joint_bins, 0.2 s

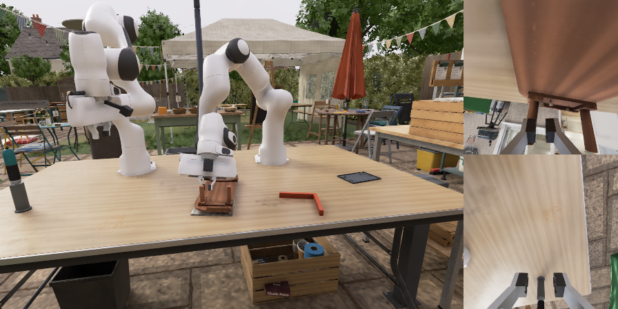R joints 26 -11 -22 140 -5 50 -66, 520 -329 270, 0 0 -100, 96 -28 0, 30. L joints 78 40 -31 132 19 -17 37, 518 -20 69, 58 -14 -80, 7 99 -12, 11. Camera 1301 -38 380, -96 13 -25, 14 99 -3

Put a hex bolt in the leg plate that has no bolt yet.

128 128 128 128 128 128 128 97 132 112 121 140 127 130 122 35
